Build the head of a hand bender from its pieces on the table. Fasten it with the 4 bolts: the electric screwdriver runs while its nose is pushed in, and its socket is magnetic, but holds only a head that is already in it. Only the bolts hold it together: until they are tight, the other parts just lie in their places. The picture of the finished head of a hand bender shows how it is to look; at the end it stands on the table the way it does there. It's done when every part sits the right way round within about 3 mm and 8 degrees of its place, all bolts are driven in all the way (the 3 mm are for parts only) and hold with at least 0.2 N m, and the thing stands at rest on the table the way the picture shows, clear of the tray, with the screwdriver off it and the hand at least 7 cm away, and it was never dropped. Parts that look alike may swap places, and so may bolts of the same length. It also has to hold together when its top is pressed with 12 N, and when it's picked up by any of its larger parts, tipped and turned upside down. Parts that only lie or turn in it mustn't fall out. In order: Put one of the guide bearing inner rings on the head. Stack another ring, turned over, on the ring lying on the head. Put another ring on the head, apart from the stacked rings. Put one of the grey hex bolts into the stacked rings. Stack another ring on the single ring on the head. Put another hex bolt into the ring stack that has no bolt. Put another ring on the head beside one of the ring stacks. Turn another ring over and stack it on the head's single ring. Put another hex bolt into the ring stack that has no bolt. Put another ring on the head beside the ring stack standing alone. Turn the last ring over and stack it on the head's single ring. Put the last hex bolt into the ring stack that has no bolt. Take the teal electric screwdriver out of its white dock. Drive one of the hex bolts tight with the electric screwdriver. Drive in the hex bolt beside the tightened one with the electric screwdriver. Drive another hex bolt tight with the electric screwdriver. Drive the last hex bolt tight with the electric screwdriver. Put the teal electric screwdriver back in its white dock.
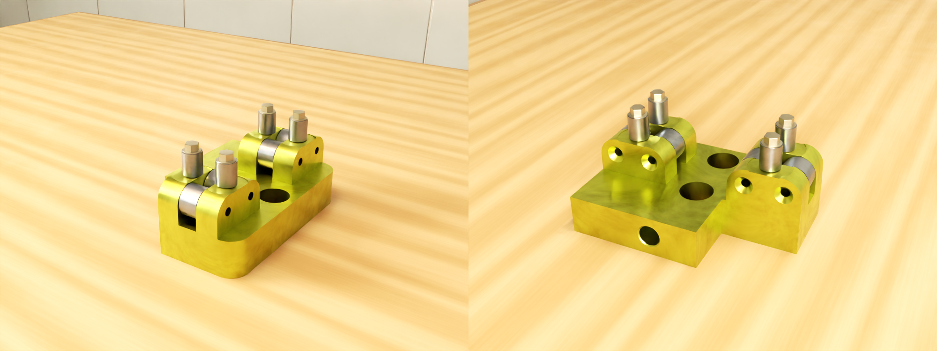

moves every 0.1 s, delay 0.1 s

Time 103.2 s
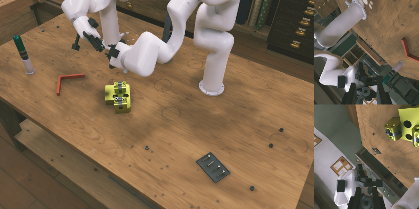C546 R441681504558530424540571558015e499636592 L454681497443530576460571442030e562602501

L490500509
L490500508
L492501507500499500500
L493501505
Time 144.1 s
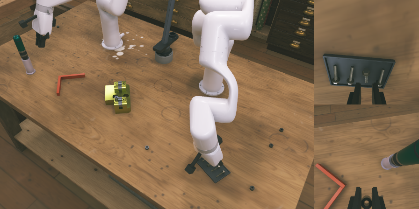C546 R365697532470591470428500570015e452604617 L556731395526594522435500576017e556614469

R545501472
R547503475500499500500
R549504476500499500500
R549505478
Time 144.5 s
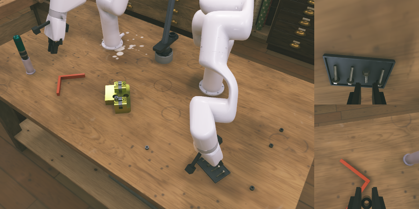C546 R384697521471591470428500569015e456605619 L556731395526594522435500576017e556614469

R550505479500499499500
R549506481500498500500
R548507481
R550508482
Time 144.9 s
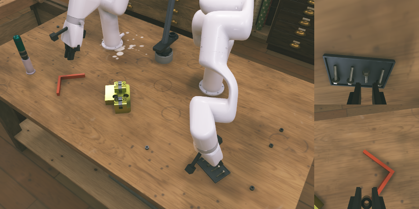C546 R405699512471591470427499568015e458606620 L556731395526594522435500576017e556614469

R550508482
R550509482500499499500
R549510483
R550509483
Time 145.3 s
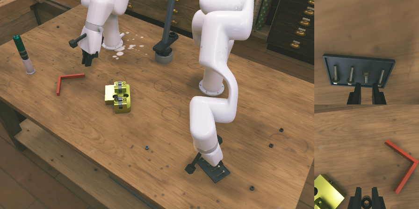C546 R426703505471591470427499568015e459606617 L556731395526594522435500576017e556614469

R550510483499499500500
R547512485
R543516487500499500500
R531521490
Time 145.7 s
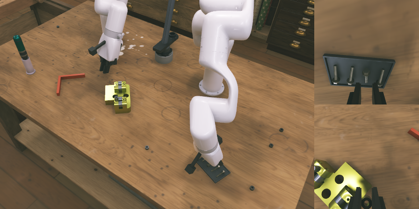C546 R446708498471591469426499567015e459605609 L556731395526594522435500576017e556614469

R517526494
R507523497
R502515499
R499508500
